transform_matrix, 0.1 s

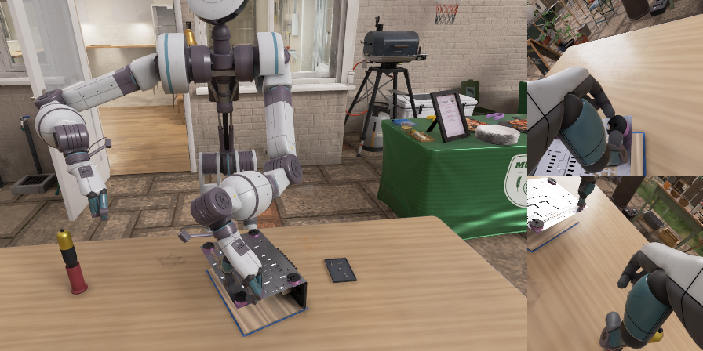R 521 -402 234, -1 0 -100, 90 43 -1, 29, tips 24 24 133, 25 92 135, 9 55 92. L 794 9 116, 1 1 -100, -70 -71 -1, 14, tips 24 -33 134, 26 -81 135, 9 -54 87. Base. Camera 1485 -25 782, -90 12 -42, 13 99 -1
right matrix: -0.427 0.904 -0.008 0.521 0.904 0.427 -0.001 -0.402 0.003 -0.007 -1.000 0.234; gripper: 0.029; thumb: 0.024 0.024 0.133; index: 0.025 0.092 0.135; middle: 0.009 0.055 0.092
left matrix: 0.712 -0.702 0.006 0.794 -0.702 -0.712 0.006 0.009 0.000 -0.008 -1.000 0.116; gripper: 0.014; thumb: 0.024 -0.033 0.134; index: 0.026 -0.081 0.135; middle: 0.009 -0.054 0.087
base: 0.000 0.000 0.000

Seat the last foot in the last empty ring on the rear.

right matrix: -0.427 0.904 -0.007 0.521 0.904 0.427 -0.001 -0.402 0.002 -0.007 -1.000 0.235; thumb: 0.025 0.024 0.133; index: 0.024 0.092 0.135; middle: 0.009 0.055 0.093
left matrix: 0.712 -0.702 0.001 0.794 -0.702 -0.712 0.008 0.010 -0.005 -0.006 -1.000 0.117; gripper: 0.016; thumb: 0.024 -0.032 0.134; index: 0.026 -0.082 0.135
